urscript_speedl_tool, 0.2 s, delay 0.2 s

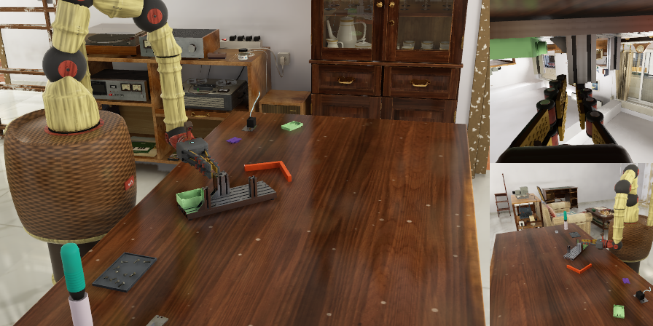R -130 709 1634, 46 8 -88, 89 -1 46, 12. Base. Camera 809, -2 39 92, 100 4 0

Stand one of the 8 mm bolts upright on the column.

speedl(in_tool([-0.050, -0.114, 0.036, 0.19, 0.17, 0.18]), a=5)
rq_move(231)
set_base([0.000, 0.000, 0.00])
